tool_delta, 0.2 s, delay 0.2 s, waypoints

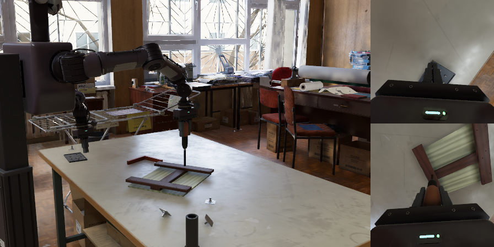R -3 453 1882, 0 100 0, -71 0 -70, 35. L -534 598 2104, 11 99 -11, -58 -2 -82, 2. Base. Camera 651, 0 21 98, 100 0 0

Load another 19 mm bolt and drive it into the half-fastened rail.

R500500505501499499465 L551489504497511504498 B500500500
